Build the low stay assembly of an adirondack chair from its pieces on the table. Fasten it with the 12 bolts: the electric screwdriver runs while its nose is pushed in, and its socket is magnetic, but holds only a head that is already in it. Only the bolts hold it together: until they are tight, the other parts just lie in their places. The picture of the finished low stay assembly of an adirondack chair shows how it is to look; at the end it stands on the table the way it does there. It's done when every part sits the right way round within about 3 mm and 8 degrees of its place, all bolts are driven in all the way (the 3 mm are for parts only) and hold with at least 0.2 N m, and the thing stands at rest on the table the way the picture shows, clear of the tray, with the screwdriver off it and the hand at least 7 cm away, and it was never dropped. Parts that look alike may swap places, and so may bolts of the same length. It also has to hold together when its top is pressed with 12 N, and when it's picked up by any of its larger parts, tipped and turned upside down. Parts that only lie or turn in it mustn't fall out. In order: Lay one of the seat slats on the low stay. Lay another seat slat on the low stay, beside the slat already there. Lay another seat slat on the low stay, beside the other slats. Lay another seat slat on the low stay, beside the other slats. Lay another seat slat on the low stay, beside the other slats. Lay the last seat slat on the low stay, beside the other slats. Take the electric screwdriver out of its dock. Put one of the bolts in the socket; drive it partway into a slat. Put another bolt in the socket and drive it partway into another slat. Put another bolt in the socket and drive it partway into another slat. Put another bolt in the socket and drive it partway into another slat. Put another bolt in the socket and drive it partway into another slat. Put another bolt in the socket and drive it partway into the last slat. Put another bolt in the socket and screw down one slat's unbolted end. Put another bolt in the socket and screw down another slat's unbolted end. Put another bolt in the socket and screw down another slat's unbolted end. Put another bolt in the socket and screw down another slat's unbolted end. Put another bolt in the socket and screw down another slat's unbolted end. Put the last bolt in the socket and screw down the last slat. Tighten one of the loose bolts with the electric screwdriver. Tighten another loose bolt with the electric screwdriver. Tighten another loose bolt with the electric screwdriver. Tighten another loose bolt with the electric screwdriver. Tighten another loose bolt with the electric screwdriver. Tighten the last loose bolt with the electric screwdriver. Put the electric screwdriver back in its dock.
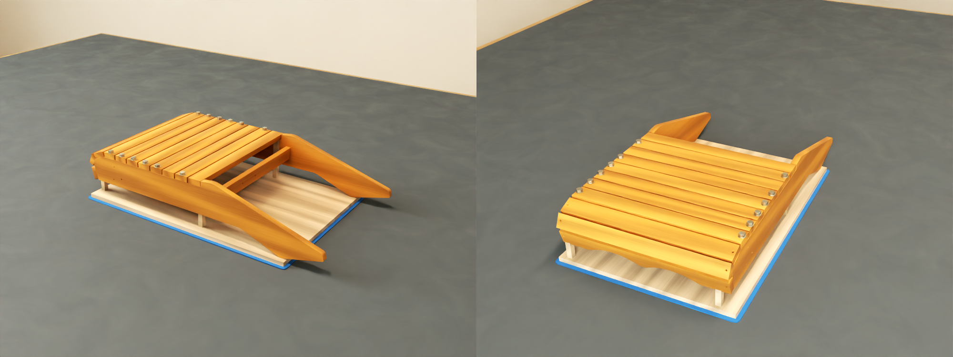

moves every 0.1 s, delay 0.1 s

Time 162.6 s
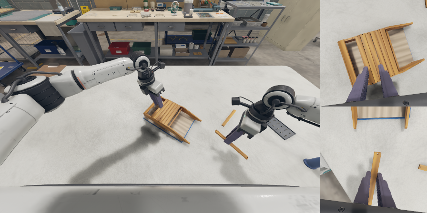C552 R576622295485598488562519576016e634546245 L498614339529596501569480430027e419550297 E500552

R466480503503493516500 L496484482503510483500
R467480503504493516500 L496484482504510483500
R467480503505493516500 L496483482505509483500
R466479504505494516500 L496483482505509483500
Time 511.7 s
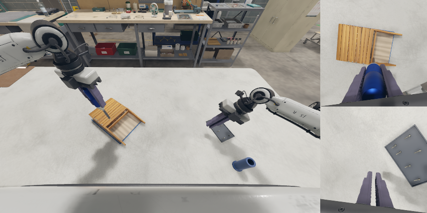C552 R569633321459591499582537456010e628559252 L430592324501600500596499471037e378535271 E500552

R529505508490529485500 L462504510500490500500
R529506508491529485500 L462504511500490500500
R529505509493529485500 L462503511500489500500
R528506509495529486500 L463503511500490501500
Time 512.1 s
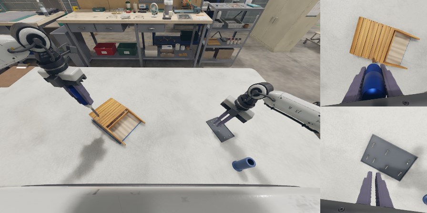C552 R584636325483598498555508417010e626558257 L410595329502600500599498490037e373536264 E500552

R523511506497524489500 L469502509501491501500
R516515504498517491500 L477503506501493500500
R509516502499508495500 L486505503
R503514500 L494507501500499501500
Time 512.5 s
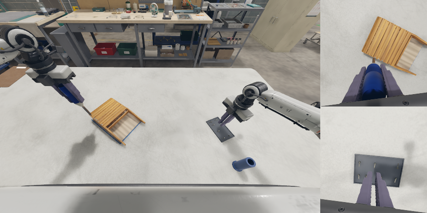C552 R591641327495600497532499405010e624560259 L400596332501600500600499500037e372536262 E500552

R500509499 L498505500e500498500
R500504500 L500502500
R500502500
hold
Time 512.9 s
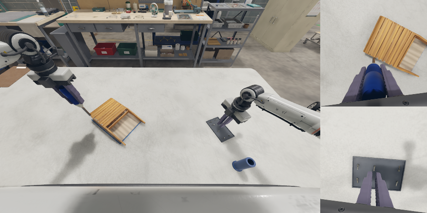C552 R592644327495600497532499405010e623561260 L399599332500600500600500500037e372536262 E500552

hold
R500499500500501500500
hold
hold
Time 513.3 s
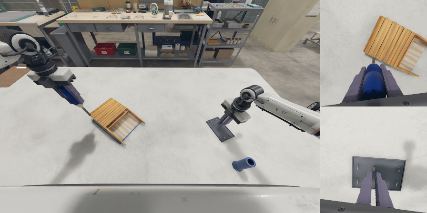C552 R592644327495600497531499405010e623561260 L399599332500600500600500500037e372536262 E500552

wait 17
L500500502
L500501503
L500502503
L500503503
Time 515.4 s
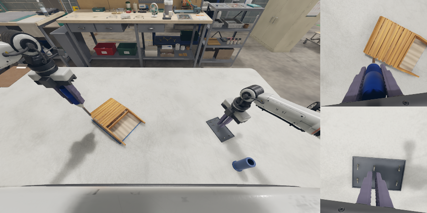C552 R592644327495600497531499405010e623561260 L399599333501600500600499500037e372536262 E500552

L500503502
L500503501
L500502500
L500501500
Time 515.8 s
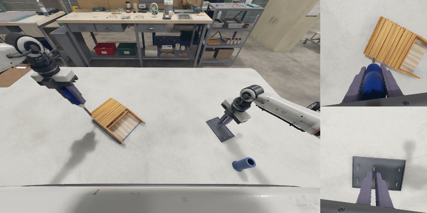C552 R592644327495600497531499405010e623561260 L399601334500600500600500500037e373537263 E500552

L500501500
hold
L501501499
hold
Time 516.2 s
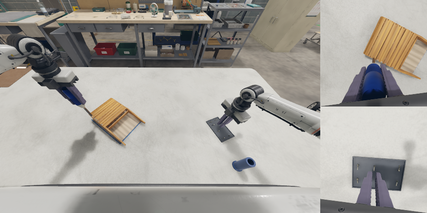C552 R592644327495600497531499405010e623561260 L399602334500600500600500500037e373537263 E500552

hold
L500501500
hold
hold
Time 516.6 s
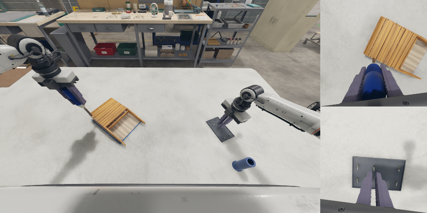C552 R592644327495600497531499405010e623561260 L399602334500600501600500500037e373537263 E500552

Le501513500
hold
R500500500
hold
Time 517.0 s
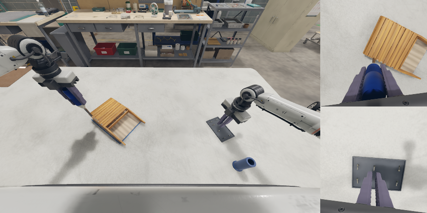C552 R592644327495600497531499405010e624561260 L399603334501600500600499500037e373540263 E500552

hold
hold
hold
hold
hold
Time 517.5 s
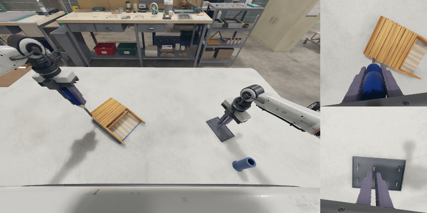C552 R592644327495600497531499405010e623561260 L399602334500600500600500500037e373540263 E500552

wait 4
L500499501
L500500501
L500501500
L500501499
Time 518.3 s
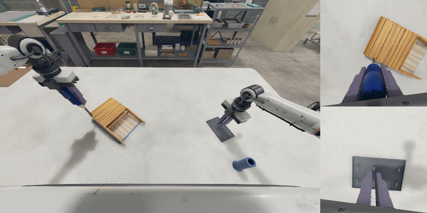C552 R592644327495600497531499405010e623561260 L399603334500600500600500500037e373540263 E500552

hold
hold
L500499500
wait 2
Le501507500
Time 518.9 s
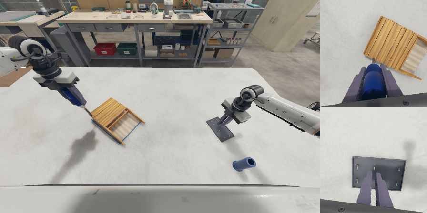C552 R592644327495600497531499405010e623561260 L399603334501600500600499500037e373540263 E500552

hold
hold
hold
hold
hold
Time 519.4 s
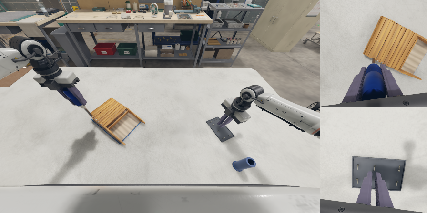C552 R592644327495600497531499405010e623561260 L399603334500600500600500500037e373542263 E500552

hold
hold
hold
hold
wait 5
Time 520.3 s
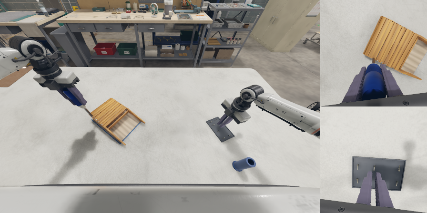C552 R592644327495600497531499405010e623561260 L399603334500600500600500500037e373542263 E500552

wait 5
L500499500
L500500500
hold
L500500500
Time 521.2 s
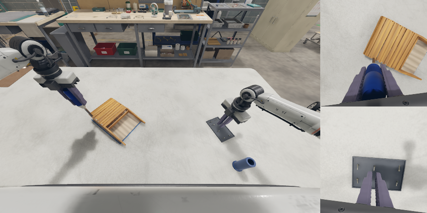C552 R592644327495600497531499405010e623561260 L399604334500600500600500500037e373542263 E500552

hold
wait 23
L502500498
L504500497
L504500497
